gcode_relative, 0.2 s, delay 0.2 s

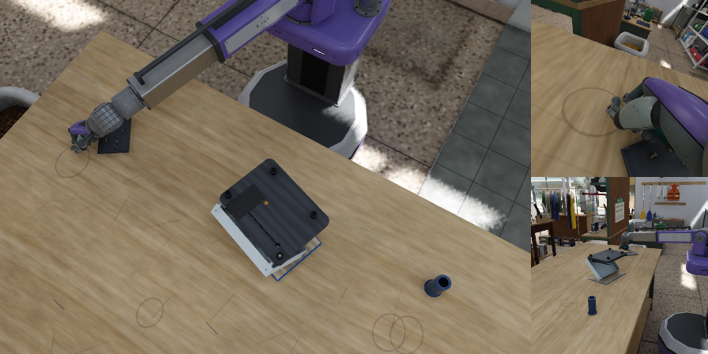R 780 -358 11, 37 0 -93, -9 -99 -4, 0, tips 36 65 102, 18 32 74, 6 29 74, -8 26 69, -21 28 71. Base. Camera 1023 477 1300, -33 -22 -92, -53 85 -2

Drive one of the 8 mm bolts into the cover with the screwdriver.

G91 G1 X-1.0 Y-3.7 Z-0.1 A-3.3 B0.8 C-1.4 S0.0
